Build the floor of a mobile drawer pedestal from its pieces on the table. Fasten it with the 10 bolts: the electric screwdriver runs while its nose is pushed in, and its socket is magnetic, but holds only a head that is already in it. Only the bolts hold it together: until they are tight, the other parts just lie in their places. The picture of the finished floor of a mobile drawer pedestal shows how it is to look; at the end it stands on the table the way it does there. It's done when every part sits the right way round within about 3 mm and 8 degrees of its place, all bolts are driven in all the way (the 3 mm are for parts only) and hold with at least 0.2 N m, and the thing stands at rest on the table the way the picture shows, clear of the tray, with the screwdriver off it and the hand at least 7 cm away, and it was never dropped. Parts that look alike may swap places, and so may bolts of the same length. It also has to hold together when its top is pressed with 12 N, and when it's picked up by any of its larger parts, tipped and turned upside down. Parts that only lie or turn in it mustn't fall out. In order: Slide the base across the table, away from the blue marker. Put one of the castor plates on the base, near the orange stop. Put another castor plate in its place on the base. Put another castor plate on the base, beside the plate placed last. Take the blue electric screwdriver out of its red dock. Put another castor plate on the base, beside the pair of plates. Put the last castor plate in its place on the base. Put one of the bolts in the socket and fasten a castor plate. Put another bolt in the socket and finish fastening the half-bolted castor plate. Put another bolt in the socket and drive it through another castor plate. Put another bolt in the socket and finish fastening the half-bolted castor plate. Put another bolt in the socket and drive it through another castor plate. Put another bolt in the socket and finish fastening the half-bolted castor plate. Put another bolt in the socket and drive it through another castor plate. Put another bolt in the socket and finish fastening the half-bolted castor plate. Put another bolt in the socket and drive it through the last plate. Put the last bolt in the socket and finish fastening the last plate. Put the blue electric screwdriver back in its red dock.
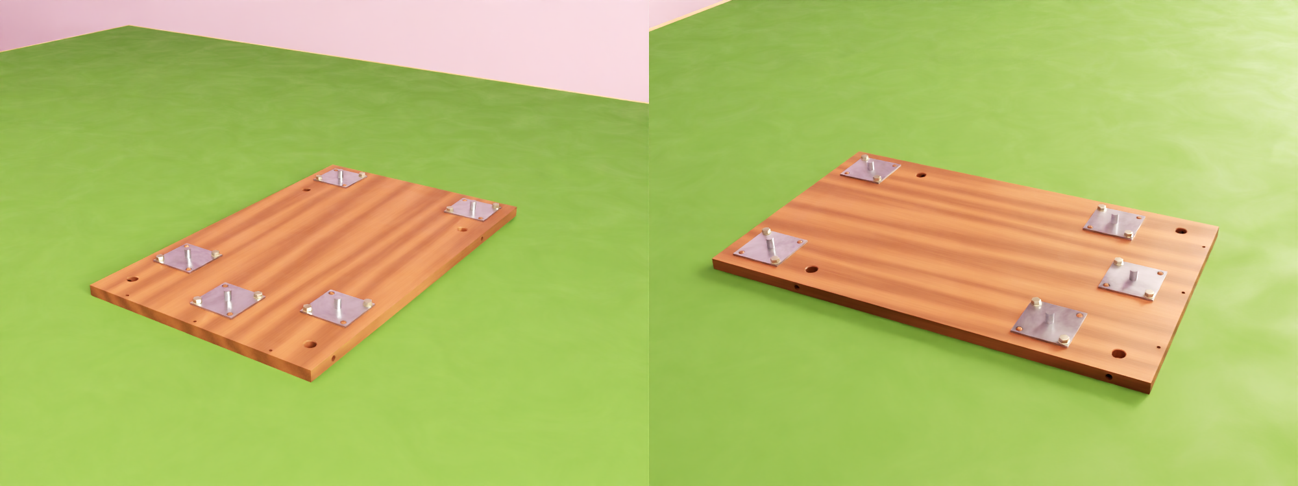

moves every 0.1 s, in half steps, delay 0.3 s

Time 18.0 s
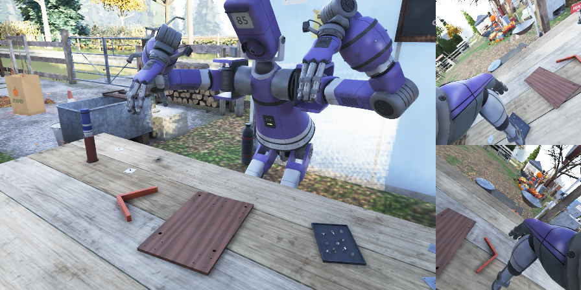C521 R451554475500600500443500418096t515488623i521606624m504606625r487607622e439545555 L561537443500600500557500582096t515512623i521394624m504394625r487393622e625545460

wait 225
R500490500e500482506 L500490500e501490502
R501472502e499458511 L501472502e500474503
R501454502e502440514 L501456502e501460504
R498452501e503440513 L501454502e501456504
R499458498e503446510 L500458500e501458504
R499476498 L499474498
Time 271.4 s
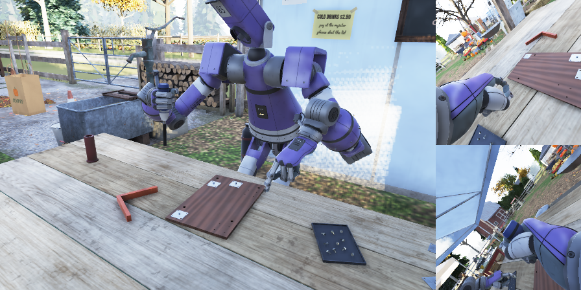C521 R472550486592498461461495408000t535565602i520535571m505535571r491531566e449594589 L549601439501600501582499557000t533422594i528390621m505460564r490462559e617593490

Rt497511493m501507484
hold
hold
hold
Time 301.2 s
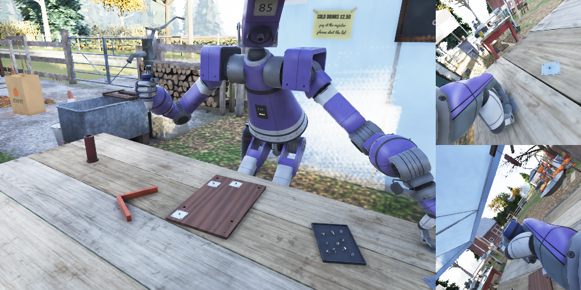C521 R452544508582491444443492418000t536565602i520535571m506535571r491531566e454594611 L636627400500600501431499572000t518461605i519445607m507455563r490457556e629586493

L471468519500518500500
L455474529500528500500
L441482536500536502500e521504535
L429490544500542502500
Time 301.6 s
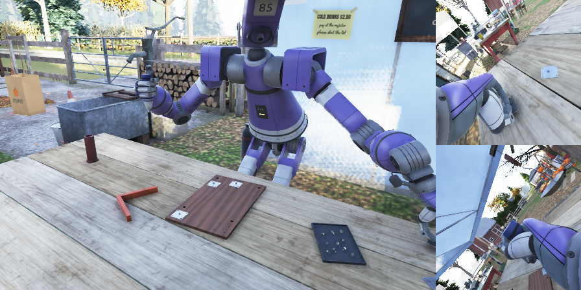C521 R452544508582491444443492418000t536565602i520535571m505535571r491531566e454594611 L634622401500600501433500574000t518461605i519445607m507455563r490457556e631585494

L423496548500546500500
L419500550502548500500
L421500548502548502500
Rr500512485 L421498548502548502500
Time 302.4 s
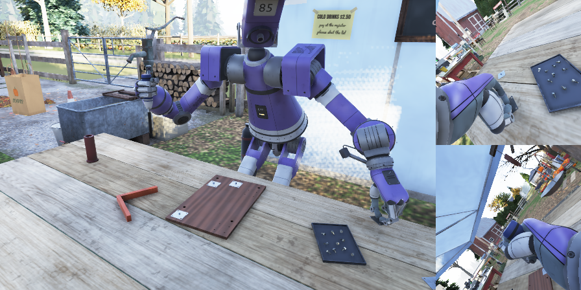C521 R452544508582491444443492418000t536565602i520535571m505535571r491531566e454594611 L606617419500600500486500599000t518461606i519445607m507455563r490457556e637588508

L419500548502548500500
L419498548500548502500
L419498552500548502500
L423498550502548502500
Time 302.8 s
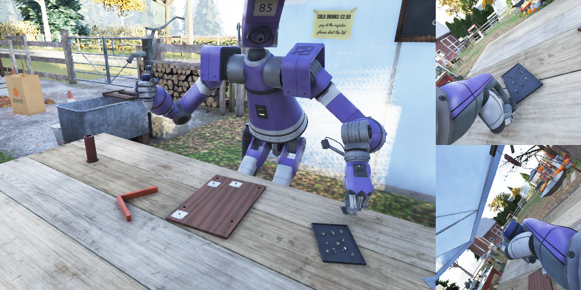C521 R452544508582491444443492418000t536565602i520535571m505535571r491531566e454594611 L592617428500600500516500599000t518461606i519445607m507455563r490457556e639587511

L423496550502550500500
Rm501508485 L423496548502548502500
L423496548500548502500
Rr499511484 L421498550500548502500
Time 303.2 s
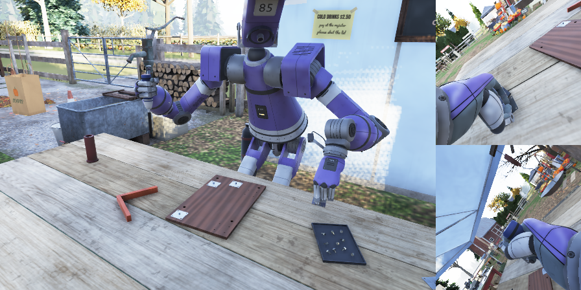C521 R452544508582491444443492418000t536565602i520535571m505535571r491531566e454594611 L573617440501600500553500585000t518461606i519445607m507455563r490457556e640585509

L419498550500548500500
L419498548502548500500
L419498548502548502500
L423498546502546502500
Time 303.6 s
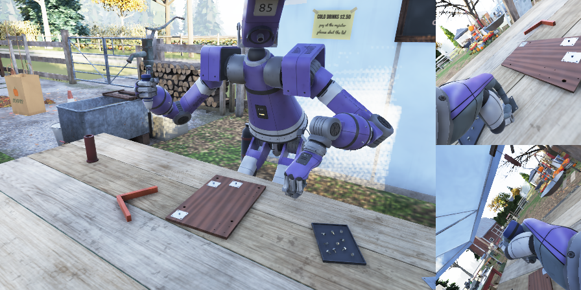C521 R452544508582491444443492418000t536565602i520535571m506535571r491531566e454594611 L556616450501600500579500562000t518461606i519445607m507455563r490457556e638583502

L421498546500548502500
L419496548500548502500
Rr500511484 L421496550500548502500
L423496548502548500500
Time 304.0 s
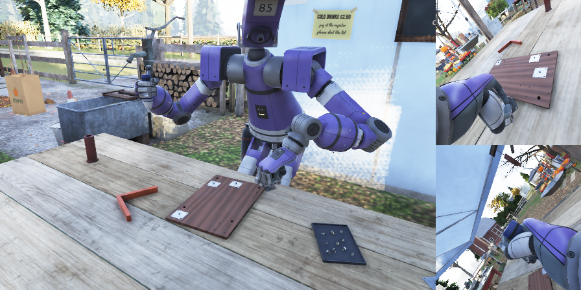C521 R452544508582491444443492418000t536565602i520535571m506535571r491531566e454594611 L540616460501600501595499532000t518461606i519445607m507455563r490457556e631584492

L421496550502548500500
L421498550500546502500e407526478
L423498548500546502500
L427498546500544500500
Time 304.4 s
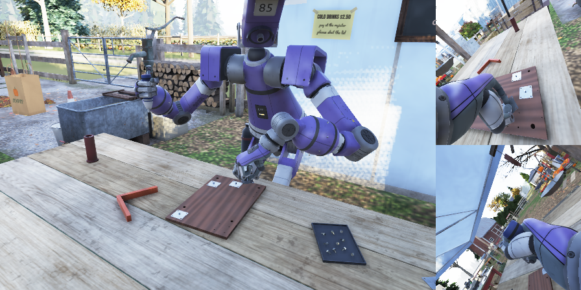C521 R452544508582491444443492418000t536565602i520535571m506535571r491531566e454594611 L523615471501600500600499497000t518461606i519445607m507455563r490457556e615589484

L433496542500540500500
L447498535500532500500
L461498525500524502500
L476500515502514502500
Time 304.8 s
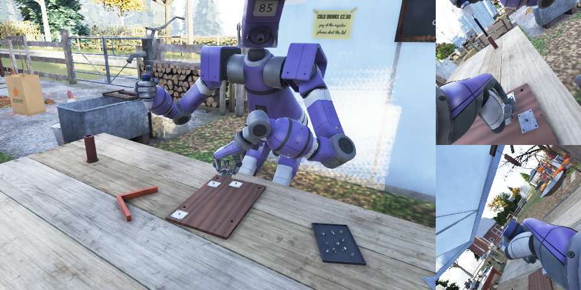C521 R452544508582491444443492418000t536565602i520535571m506535571r491531566e454594611 L509615480501600500595499467000t518461606i519445607m507455563r490457556e596593479

L488500508502508500500
L496500502500502500500
Rm500508485
L500500500
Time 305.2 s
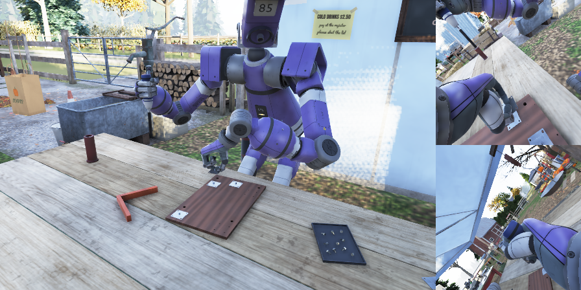C521 R452544508582491444443492418000t536565602i520535571m506535571r491531566e454594611 L498615486501600500585500447000t518461606i519445607m507455563r490457556e585593478

hold
Ri502509485
hold
B500501500
B500505500
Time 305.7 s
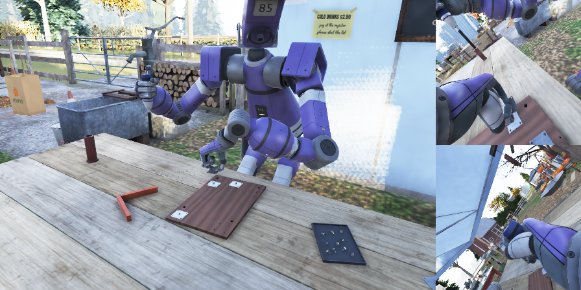C521 R452544508582491444443492418000t536565602i520535571m505535571r491531566e454594611 L497615487501600500584500446000t518461606i519445607m507455563r490457556e584593478

B500511500
B500518500
B500524500
B500529500
B500534499
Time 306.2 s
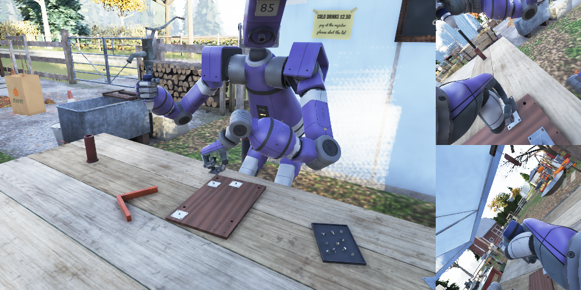C521 R454544507582491444443492418000t536565602i520535571m505535571r491531566e456594610 L500615485501600500585499447000t518461606i519445607m507455563r490457556e585593476

B500536499
B500535500
B499535500
Rr500511483 B499533500
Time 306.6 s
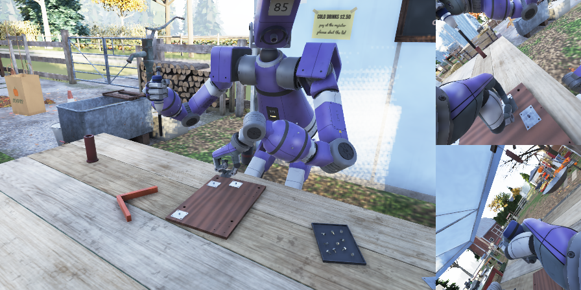C521 R464544500582491444443492418000t536565602i520535571m505535571r491531566e465594603 L510615478501600500584500446000t518461606i519445607m507455563r490457556e595593470

B500529500
B500524500
B500519499
B500512499
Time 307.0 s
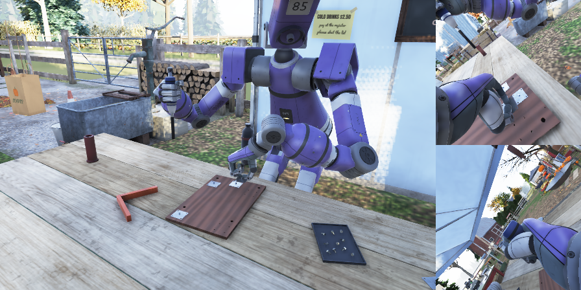C521 R477544491582491444443492418000t536565602i520535571m505535571r491531566e478594595 L522615470500600500584500446000t518461606i519445607m507455563r490457556e607593462

hold
hold
hold
Rm501508485
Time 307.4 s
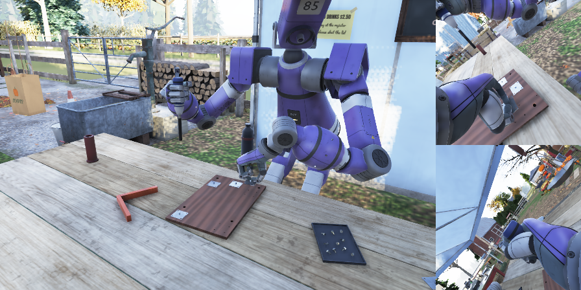C521 R482544487582491443443492418000t536565602i520535571m505535571r491531566e484594590 L528615466500600500584500446000t518461606i519445607m507455563r490457556e614593457

Rr500511484
hold
hold
hold
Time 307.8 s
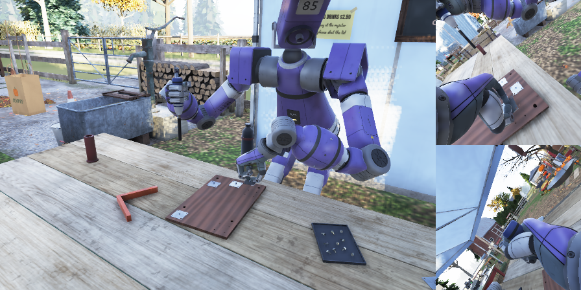C521 R482544488582491444443492418000t536565602i520535571m505535571r491531566e484594590 L527615466501600500584500446000t518461606i519445607m507455563r490457556e613593457

hold
Li501505498
hold
Rr499511484 Lt500495497
hold
Li501506497
hold
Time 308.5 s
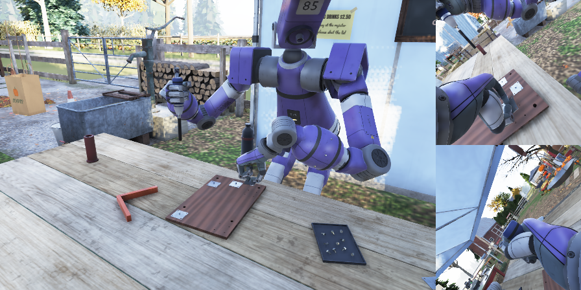C521 R482544488582491444443492418000t536565602i520535571m506535571r491531566e484594590 L527615466501600500584500446000t518461606i519445607m507455563r490457556e614593457

L500504500
L502508500
L502518498i501505497
Rm500508485 L504528498
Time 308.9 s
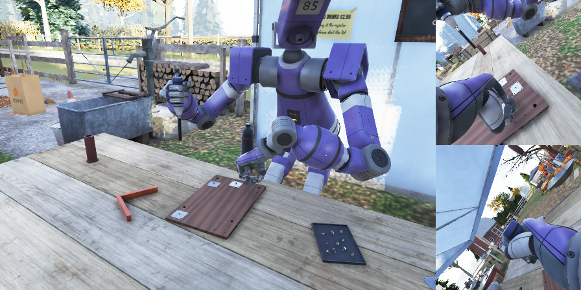C521 R482544488582491444443492418000t536565602i520535571m506535571r491531566e484594590 L527615466501600500584500446000t518461606i519446608m507455563r490457556e614593457

L504526498
Rr500512485 L504516498
L502506500
hold
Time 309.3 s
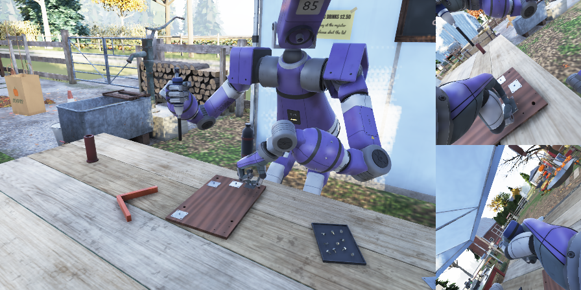C521 R482544488582491443443492418000t536565602i520535571m506535571r491531566e484594590 L527617466501600500584500446000t518461606i519446608m507455563r490457556e615594458

hold
L500500500
hold
hold
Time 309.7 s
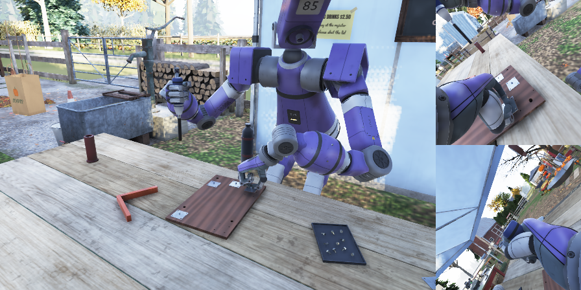C521 R482544488582491443443492418000t536565602i520535571m505535571r491531566e484594590 L528620466501600500584500446000t518461606i519446608m507455563r490457556e616595458

hold
hold
hold
hold
hold
Ri501509486
hold
Rm501508485
hold
hold
hold
Ri502509486
hold
hold
hold
hold
hold
hold
hold
hold
Rr499511484
hold
hold
hold
hold
hold
hold
Rm500508485
hold
hold
hold
hold
Rr500511484
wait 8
Lt501495498
hold
Ri502509485m501508485
L500502500498500502500
L500502500498498504500
L500506502494494508500
L500510502490492512500
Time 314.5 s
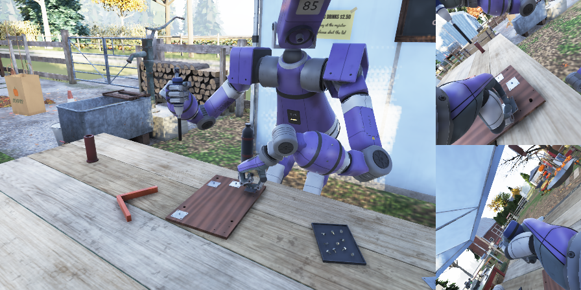C521 R482544488582491443443492418000t536565602i520535571m505535571r491531566e484594590 L528620466500600500584500446000t518461606i519446608m507455563r490457556e616595458

L500512504488490514500
L500512504488490516500
L500510502492494512500
hold
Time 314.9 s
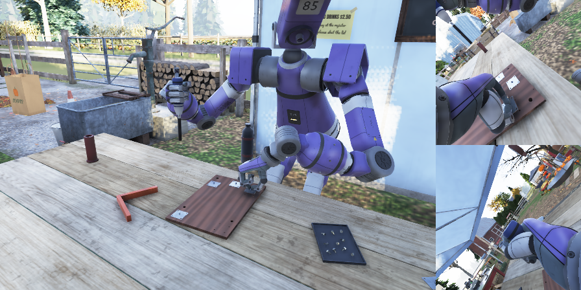C521 R482544488582491444443492418000t536565602i520535571m506535571r491531566e484594590 L528622466494600495586502450000t518461606i519446608m507455563r490457556e619596460

L500504500498498502500
L502506500
L502506502
L500504500
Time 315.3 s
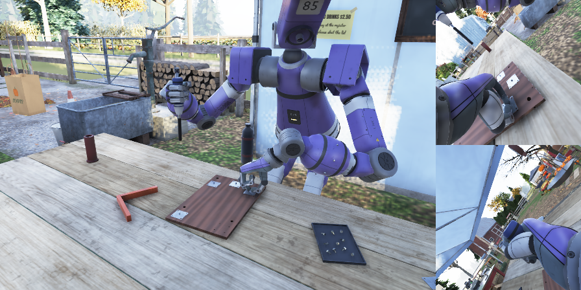C521 R482544488582491443443492418000t536565602i520535571m506535571r491531566e484594590 L527624466488599489588506453000t518461606i519446608m507455563r490457556e623598463

L500504500
hold
hold
hold
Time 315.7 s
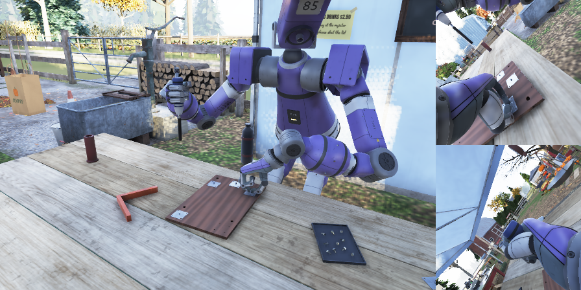C521 R482544488582491444443492418000t536565602i520535571m506535571r491531566e484594590 L527624466488599489588506454000t518461606i519446608m507455563r490457556e624598464

hold
Ri503509486
hold
hold
Rt498509494
hold
Ri502509486
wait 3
Rt498509495
Rm500508486
hold
hold
Ri501509486
hold
Lt501496498i501504498
Lt500499499i500501499
Lt500501500i500499500
Rm500508485 Lt500502500
Rt497509494r500510489 Lt500502500i500497500
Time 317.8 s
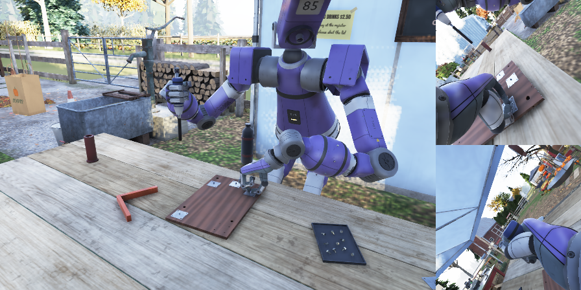C521 R482544488582491444443492418000t536564603i519535571m505535571r491531566e484594590 L527625466488599489588506454000t518461606i519446608m507455563r490457556e624598464

Rt497506496r500511489 Lt500505500i499494500m500501503r500501502
Ri502507489m500507490 Lr500501503
Rt497505497r499511490 Lm500501507r500501505
Rt497505497 Lm500500506r500502506
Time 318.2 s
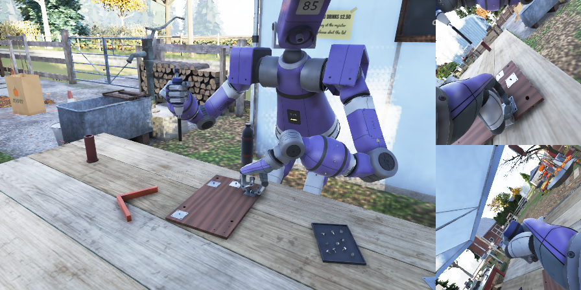C521 R482544488582491444443492418000t537567601i520537568m505536567r491532560e484594590 L528625466488599489588506454000t517462606i519444607m507455563r490457556e624599464

L500498500m499500506r500501506
Rt497504497m501507491 L500494500m499500505r500501505
Rr499511491 L500486500
L500476498m500500502
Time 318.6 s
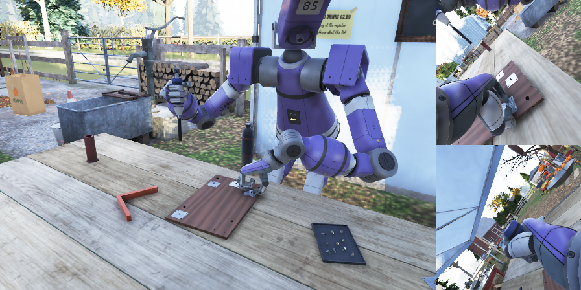C521 R482544488582491443443492418000t536567601i520537568m505536567r491532560e484594590 L527625466488599489588506454004t517466606i518439607m507456570r490459562e624599464

Rt497504498i502508490m500508491 L498466496
Rr499511491 L496458494m500500501
Rr498511492 L496458496
Rm500507491 L498464496
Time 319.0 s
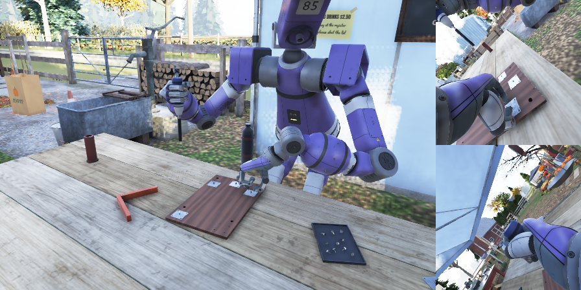C521 R482544488582491444443492418000t535566601i520537568m506536567r491532561e484594590 L527621466488599489588506454004t517467606i518439608m506457573r490460566e623598463

Rt498503498 L498474498
Rr499511492 L498482498
Rm500507491
hold
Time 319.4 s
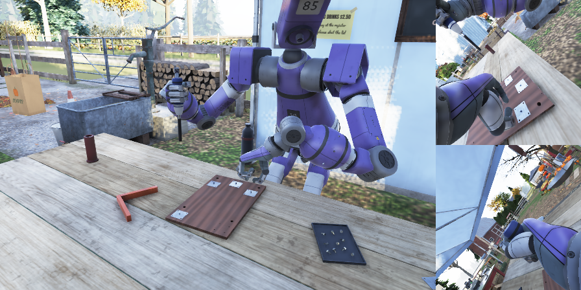C521 R482544488582491444443492418000t535566601i520537568m505536567r491532562e484594590 L527613465488599489588506454004t517467606i518439608m506457574r490460566e621596460

hold
Rm500507492r499511492
Ri502508490
hold
Rt498503499
hold
